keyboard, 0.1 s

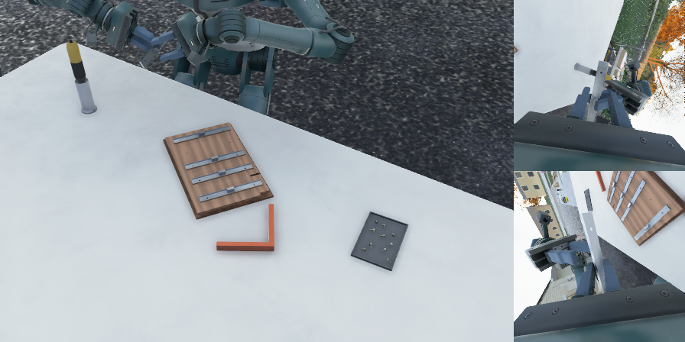R -254 655 1160, 86 44 -26, -41 90 14, 17. L -233 641 1122, -86 44 26, -42 -90 13, 34. Base. Camera 1692, 0 68 73, 100 -1 0

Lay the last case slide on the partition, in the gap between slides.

R> x5 L> a1 f2 w1
